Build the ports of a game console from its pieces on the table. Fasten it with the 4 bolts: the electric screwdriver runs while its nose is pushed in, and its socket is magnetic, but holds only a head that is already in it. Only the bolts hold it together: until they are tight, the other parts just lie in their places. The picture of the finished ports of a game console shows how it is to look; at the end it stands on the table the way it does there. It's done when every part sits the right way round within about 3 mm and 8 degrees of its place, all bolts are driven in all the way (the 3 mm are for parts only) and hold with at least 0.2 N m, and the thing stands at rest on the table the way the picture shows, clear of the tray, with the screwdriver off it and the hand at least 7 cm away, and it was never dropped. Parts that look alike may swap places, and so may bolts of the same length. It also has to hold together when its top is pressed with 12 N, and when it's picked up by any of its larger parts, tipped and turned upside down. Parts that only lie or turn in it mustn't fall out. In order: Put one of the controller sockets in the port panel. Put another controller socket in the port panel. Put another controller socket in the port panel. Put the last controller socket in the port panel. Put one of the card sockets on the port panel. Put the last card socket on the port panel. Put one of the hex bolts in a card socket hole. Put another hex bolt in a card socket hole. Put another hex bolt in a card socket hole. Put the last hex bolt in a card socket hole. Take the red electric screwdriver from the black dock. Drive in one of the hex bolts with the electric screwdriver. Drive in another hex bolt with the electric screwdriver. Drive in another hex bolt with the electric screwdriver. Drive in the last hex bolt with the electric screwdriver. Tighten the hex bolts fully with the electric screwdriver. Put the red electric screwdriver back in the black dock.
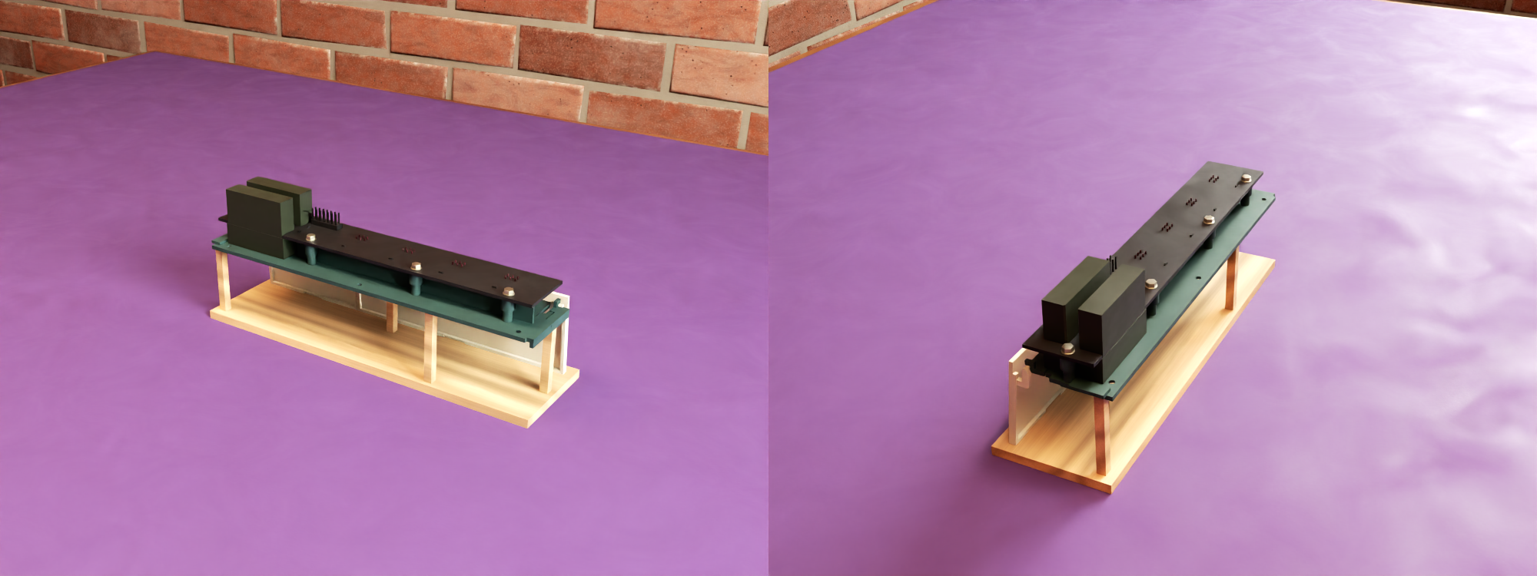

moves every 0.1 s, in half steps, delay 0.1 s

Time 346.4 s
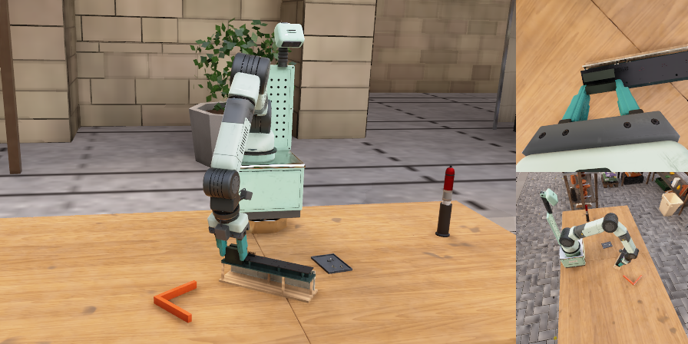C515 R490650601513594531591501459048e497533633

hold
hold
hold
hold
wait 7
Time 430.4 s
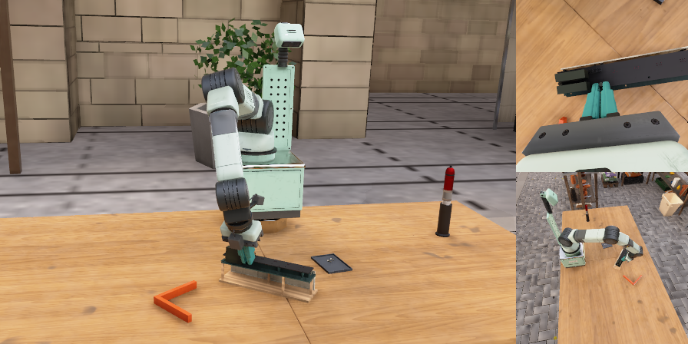C515 R500651595518590541592500460006e480544631

hold
hold
hold
hold
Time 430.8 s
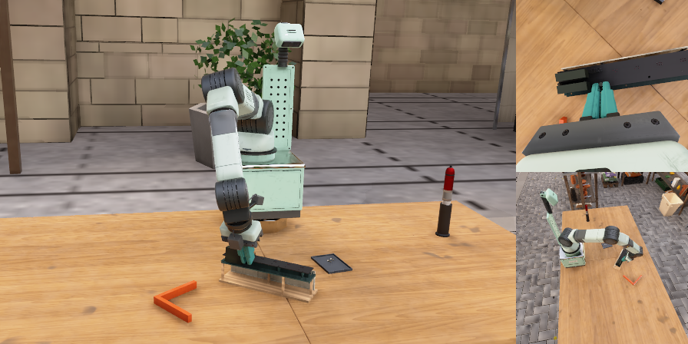C515 R500651595518590541592500460006e479544631

hold
hold
hold
hold
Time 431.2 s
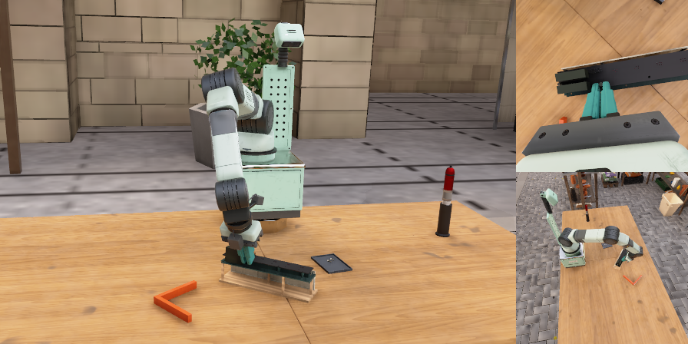C515 R500651595518590541592500460006e479544631

R500502500
hold
hold
hold
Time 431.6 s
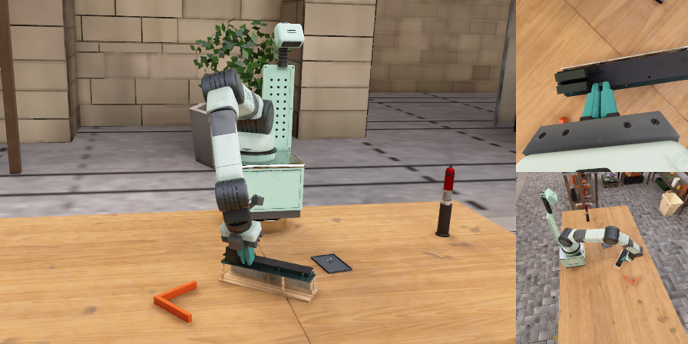C515 R500651595518590541592500460006e479544631

hold
hold
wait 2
R500500500500500500514
R500500500500500500504
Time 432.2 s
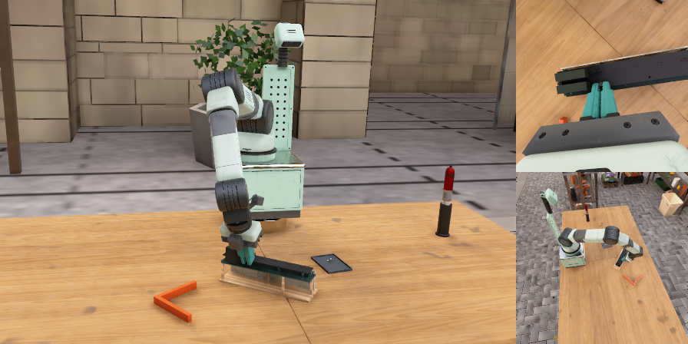C515 R500651595518590541592500460006e479544631

hold
hold
R500498500
R498494498
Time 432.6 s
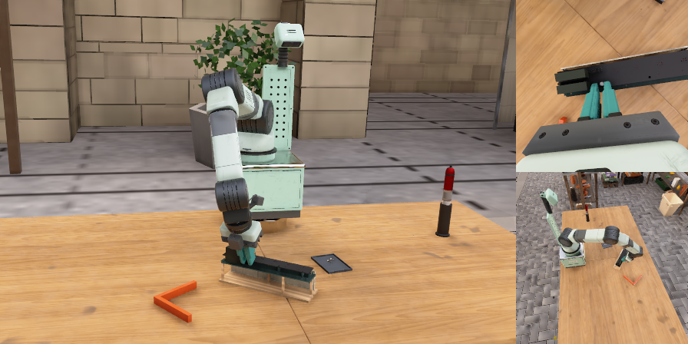C515 R500651595518590541592500460010e479544631

R496488494
R494482490
R495478486
R493476484
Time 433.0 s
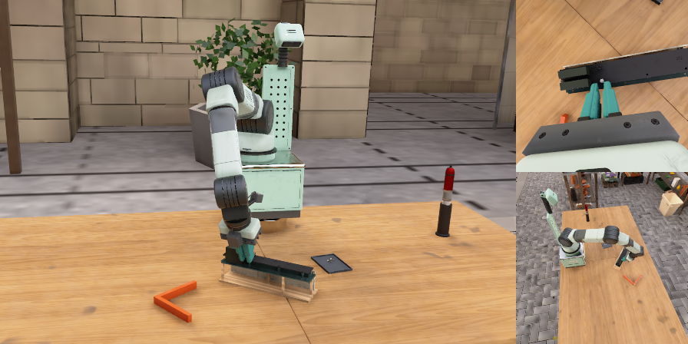C515 R499649593518590541592500460010e479543631

R491478484
R493482488
R496488490
R500494494
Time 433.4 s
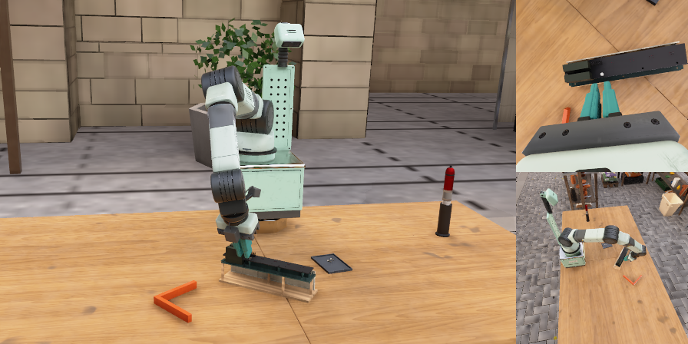C515 R497644590518590541592500460010e479543631

hold
hold
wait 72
R504500502498498500500
R510498504498494500500
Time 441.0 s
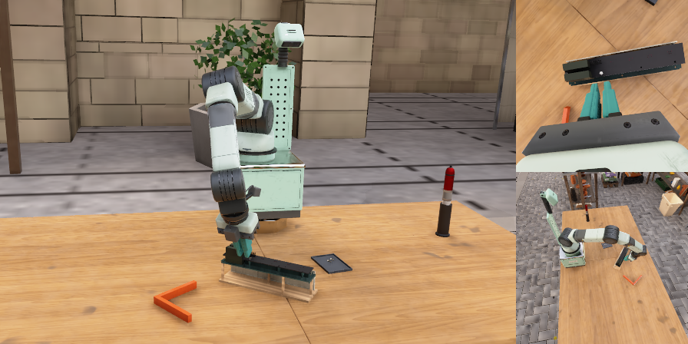C515 R497644590518590541592500460010e480543631

R520498511496486502500
R529496517494478504500
R541496522490470504500
R547494526488466501503
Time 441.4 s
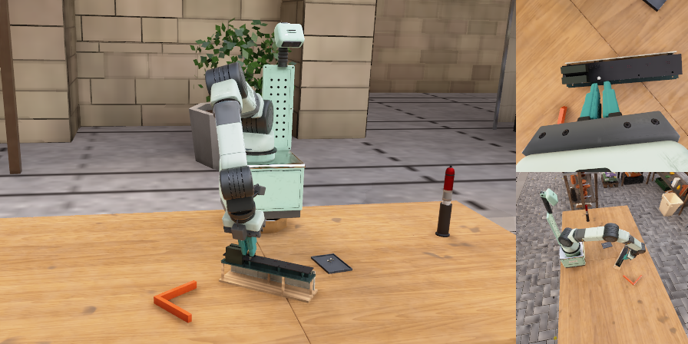C515 R501644592513591539595500469010e482539632

R551496528488464501500
R551498530488464501500
R551502532488464501495
R552502534488462499500
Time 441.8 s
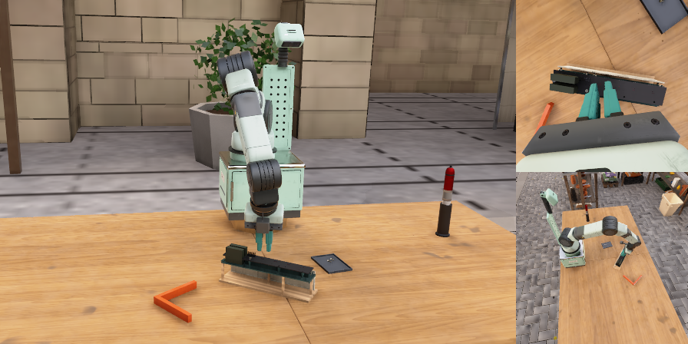C515 R511643598503594533600500493013e490532634

R552502534488462499500
R551502532488464497500e527476513
R551504532488464497500
R549508532488464497500
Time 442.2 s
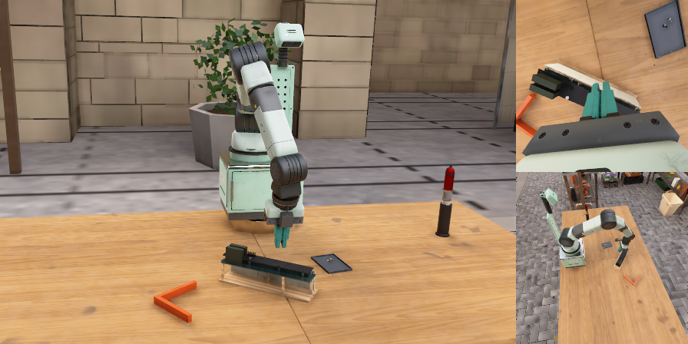C515 R522644605495597525598500520006e497526637

R550510534488464495500
R552510536488462493500
R550510536488462493500
R550512538490462494500
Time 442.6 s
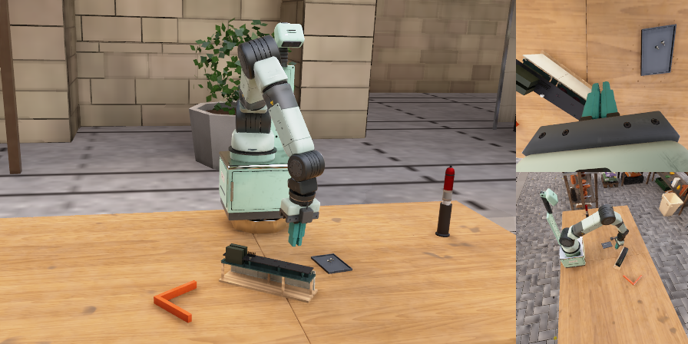C515 R534646613493599513588500548006e506521641

R548514538490464494500
R548516538490464494500
R550518538490464492500
R550520538492464490500
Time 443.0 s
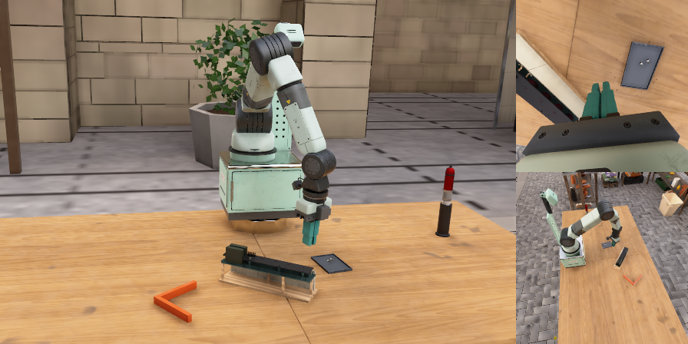C515 R543648620495600506574500567006e512520642

R546520540492464490500
R546522544492462490500
R544522542494464490500
R542524540494466490500
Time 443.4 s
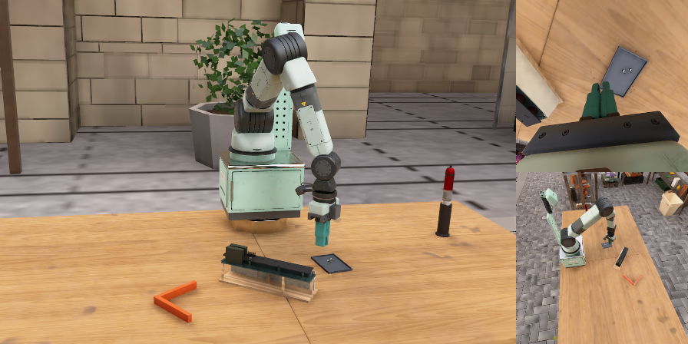C515 R553653628501600499554500584006e521520645

R536532536496468490500
R529538529496474492500
R519542521498482494500
R513540513498490496500
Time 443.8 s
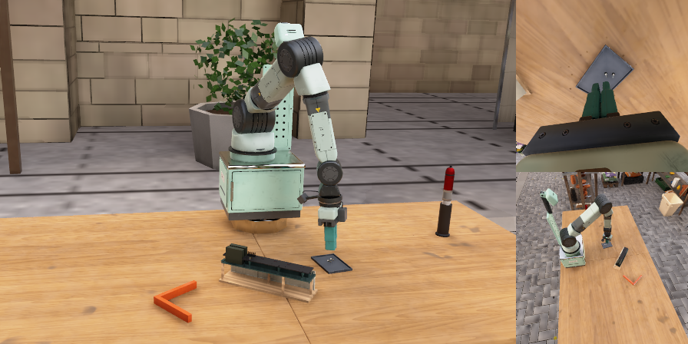C515 R560659635508600497534500594006e533523647

R504532504498496500500
R502524502498498500500
R500514500
hold
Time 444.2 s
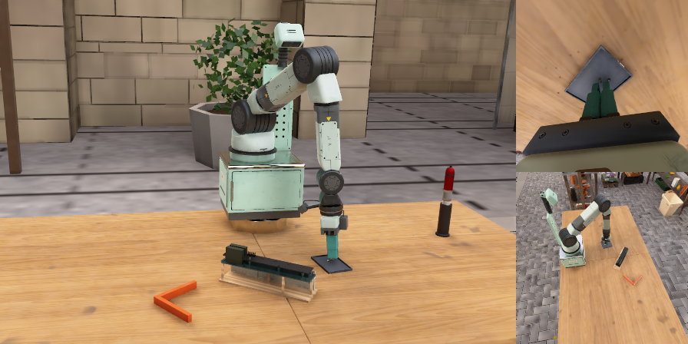C515 R562666637510599497529500596006e543528649

hold
hold
R500500500
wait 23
R500502500
R498504500
R498508500
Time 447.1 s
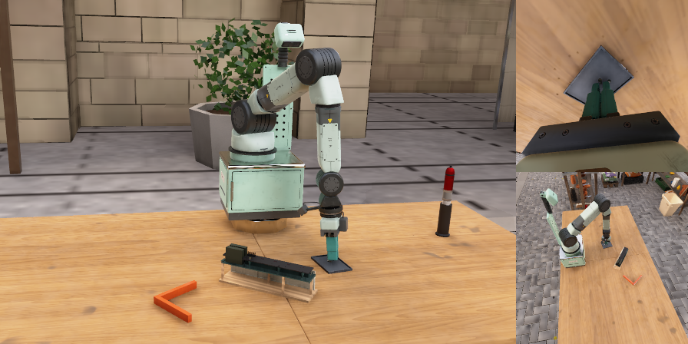C515 R562667637510599497529500596006e544528649

R498510500
R500512500
R500510500
R500508500
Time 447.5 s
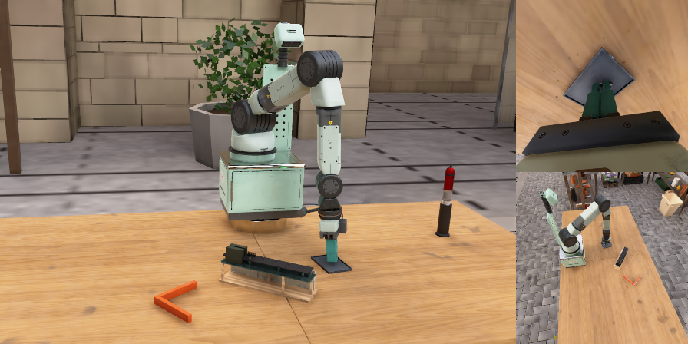C515 R561669637510599497529500596007e546530649

hold
hold
R500502500500500500495
hold
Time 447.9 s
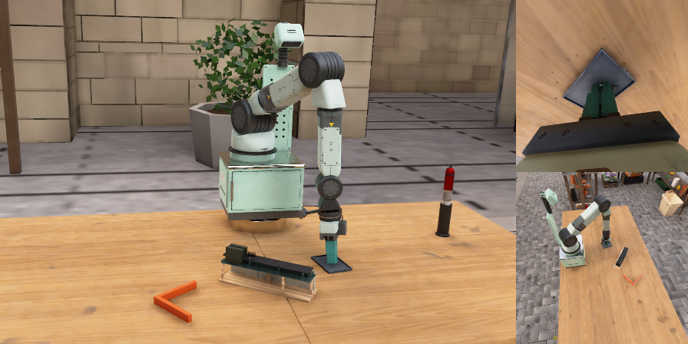C515 R561669637510599497529500596007e546531649

hold
R500502498
hold
hold
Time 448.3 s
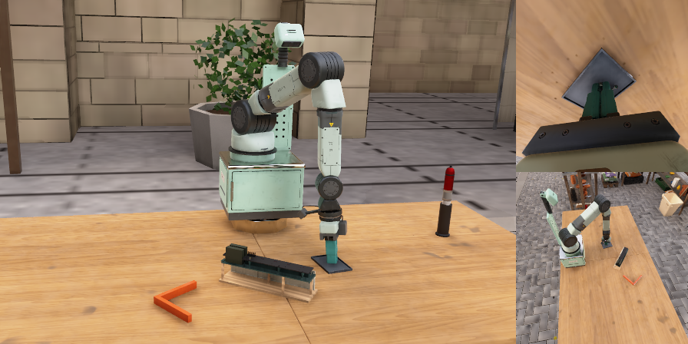C515 R561669637510599497529500596006e546531649

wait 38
R500498500
R500492498
R496484500
R490478502
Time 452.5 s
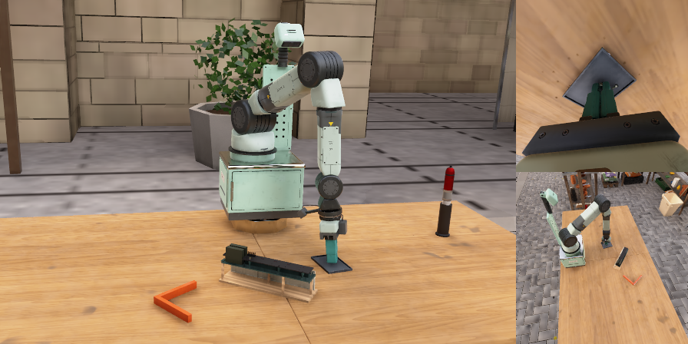C515 R561668637510599497529500596006e546530649

R476478507
R459482512502502500500
R441490517e511486519
R427498519500502500500e527496521
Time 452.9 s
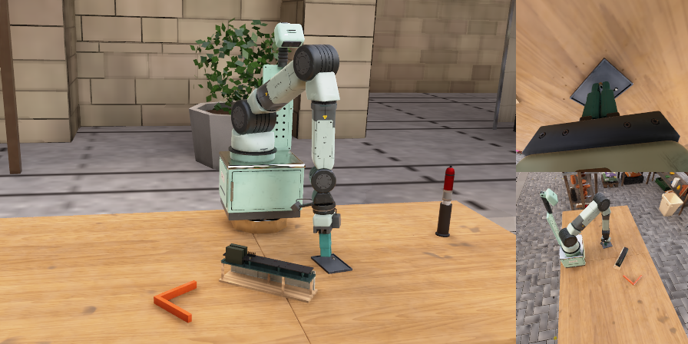C515 R555664638510599497530500595006e543526650

R431502519500502500500
R445504516
R465508510500502502500
R482514505
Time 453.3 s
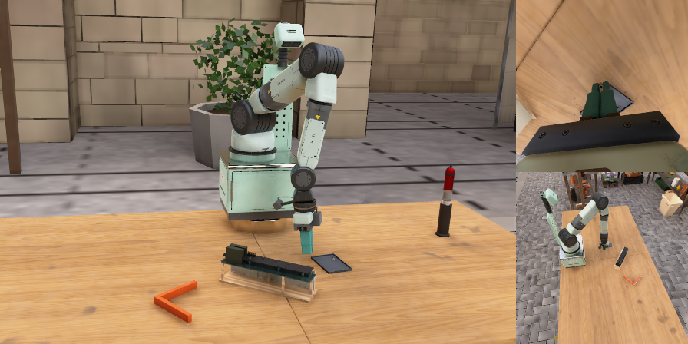C515 R542665642511599497531500595006e546526653

R492516502
R498514502
R500514500
R500512498
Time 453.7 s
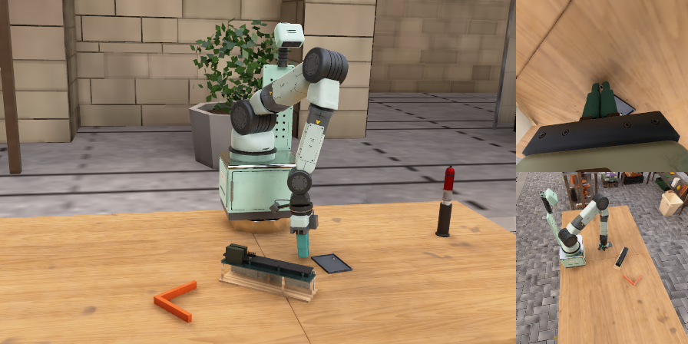C515 R541668643510599497532500595006e549529652

R500510500
R500508502
hold
hold
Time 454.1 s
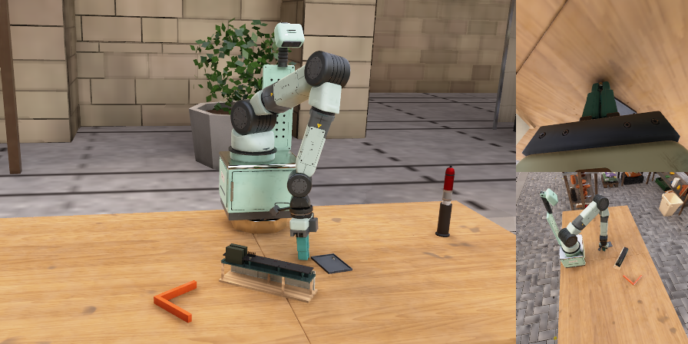C515 R541670643510599497531500595006e551532652

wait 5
R500500500500500500514
R500500500500500500504
hold
R500496498
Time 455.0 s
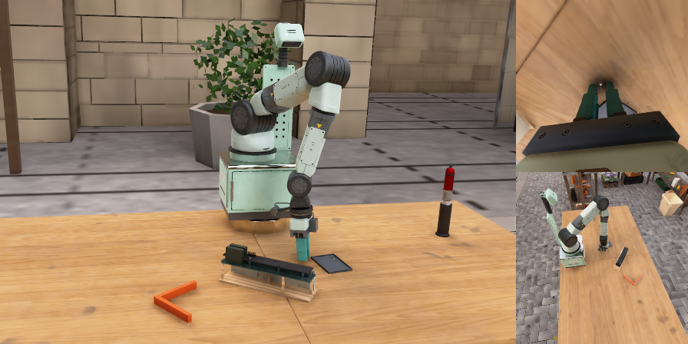C515 R541670643510599497531500595018e551532652

R500494498
R500490500
R500488502
R500486500
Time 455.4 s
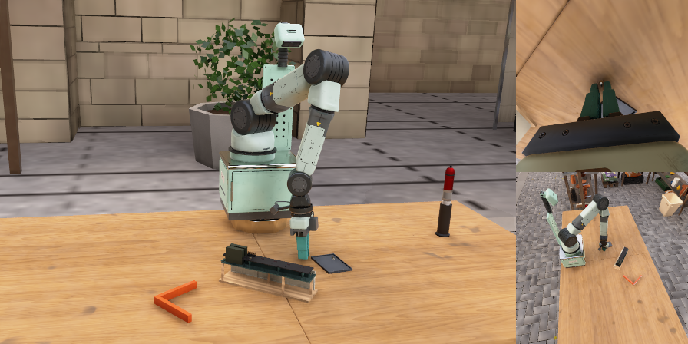C515 R541668642510599497532500595010e550530652

R500488498
R500490498
hold
hold
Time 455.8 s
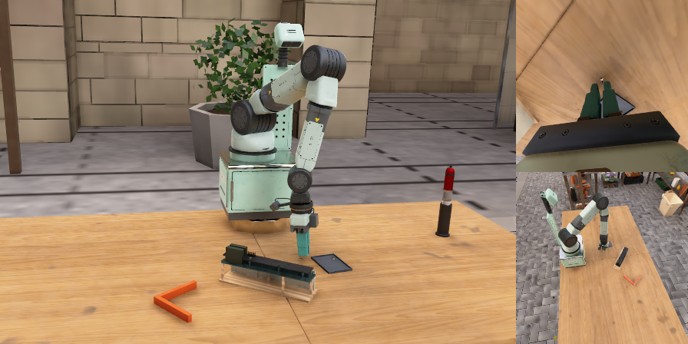C515 R541666642510599497531500595010e548528653

R500500500
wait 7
R500500500498500496500
R500498500498500494500
R500496502497500488500
R500492500493500480500
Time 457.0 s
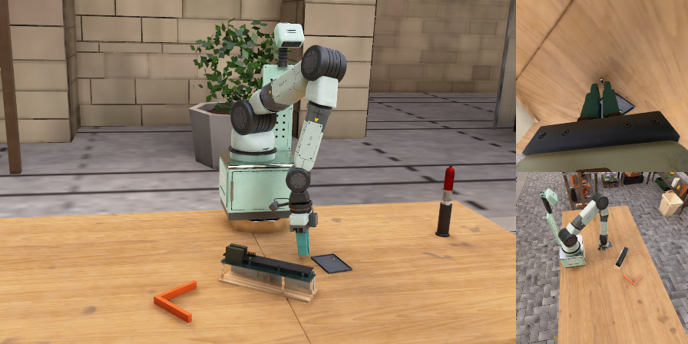C515 R541666642513599496531500595010e548528653

R498490502491500472500
R498488498489500467500
R500486496488500465500e477524467
R500486496488500463500
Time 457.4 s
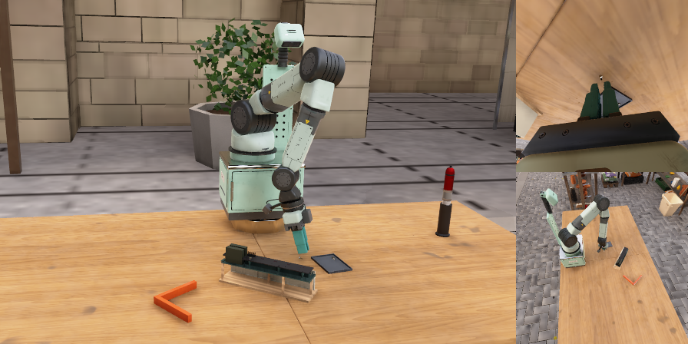C515 R541664642529595490532500595010e546530650

R500484494488500463500
R500484490488500463500
R500484494490500463500
R496486498490500463500
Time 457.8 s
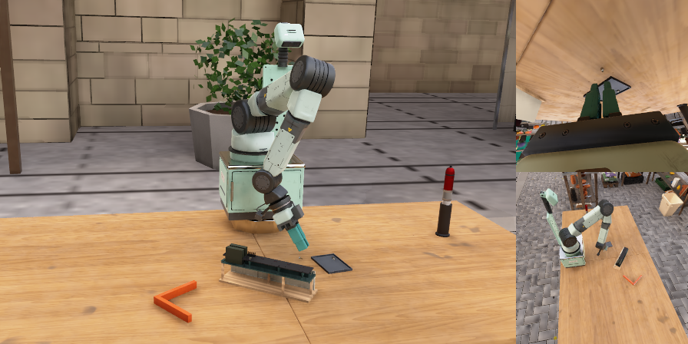C515 R541661641552583482531501595010e538536641

R496492504489500469500e452554456
R496504508491500474500
R498516510495500482500
R498524506496500490500
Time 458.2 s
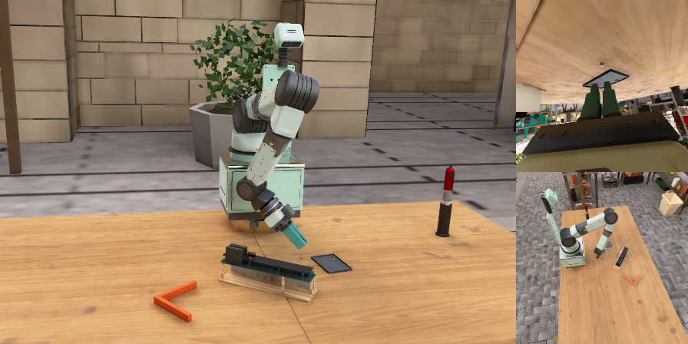C515 R540659641569568477531500595010e528546632

R500526504498500494500
R500520502
R500512502
R500506500
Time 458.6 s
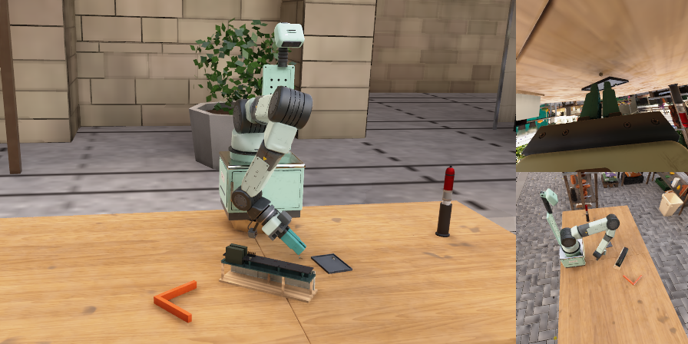C515 R540664642573564476532500595010e524556628

hold
hold
hold
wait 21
R500504502
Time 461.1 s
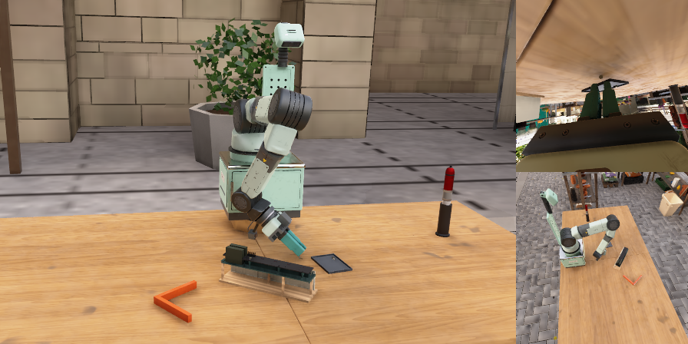C515 R540665642573564476532500595010e524556628

R500508502
R500510502
R500510502
R500510502
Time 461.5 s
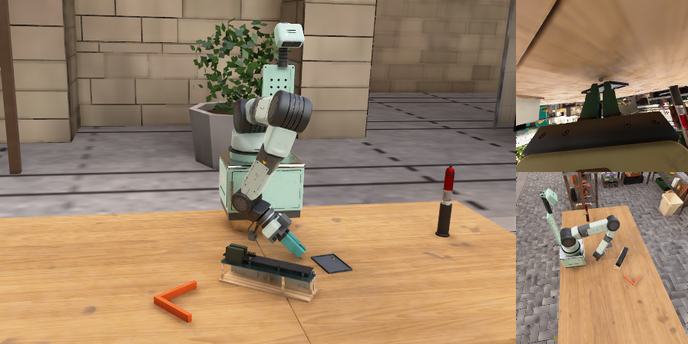C515 R540666643573564476532500595010e524557628

R500510502
R500508502
hold
R498502500
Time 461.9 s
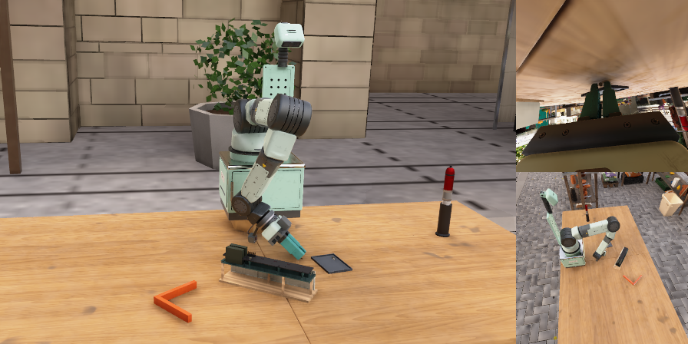C515 R540668643573564476532500595010e524560627

R498502500500500500490
hold
hold
hold
hold
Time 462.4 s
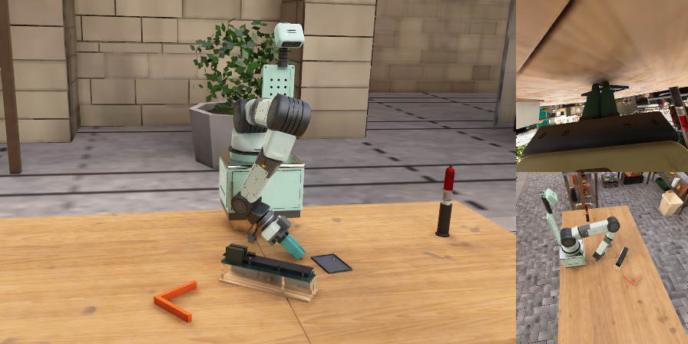C515 R540668643573564476532500595006e524560627

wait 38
R500498500
R502494500
R502486496500500502500
R498476492502504504500e512466511
R495466482504508506500
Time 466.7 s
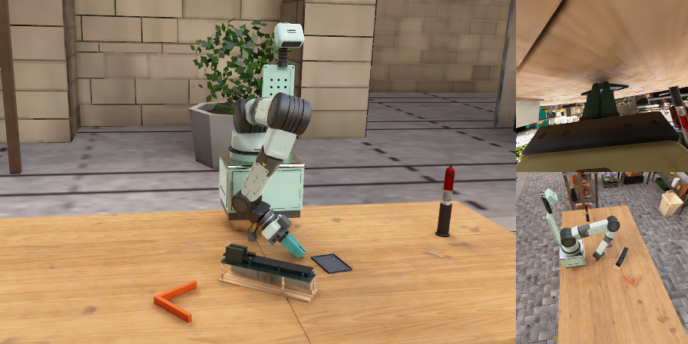C515 R540666643572564475532500595006e525556628

R491462470504514510500
R488464457505520514500
R482468451509526518500
R480472451511530521500
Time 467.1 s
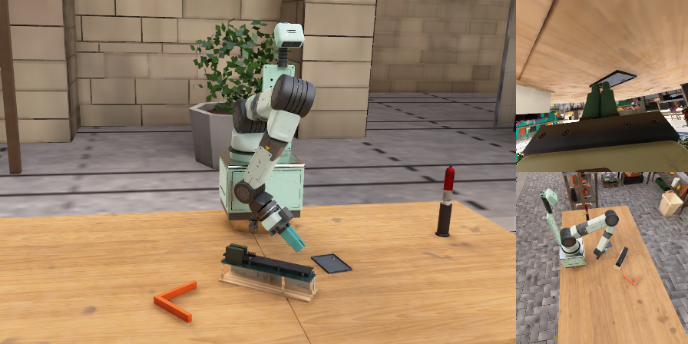C515 R538659636564571470543500590006e527540634

R480478457513530521500
R480480461513532521500
R480480465515532521500
R479480467515530521500
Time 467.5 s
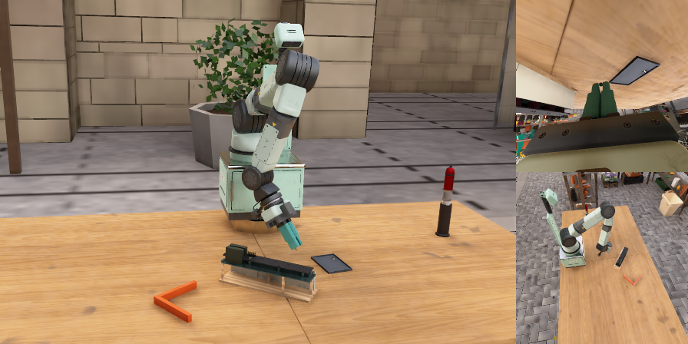C515 R533654627546582465562499579006e530526643

R481482467517530519500e508450542
R484482465517532519500
R482484463519530517500
R482486459521530515500
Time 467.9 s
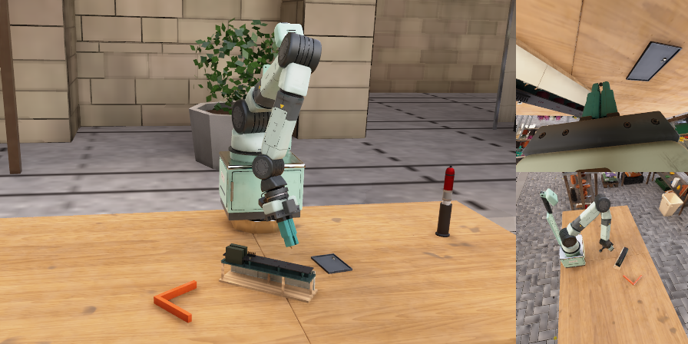C515 R530651621529590467575499566006e531519649

R482488459521530513500
R484490461521530513500
R482490461519530513500
R480488459519532513500e371512470
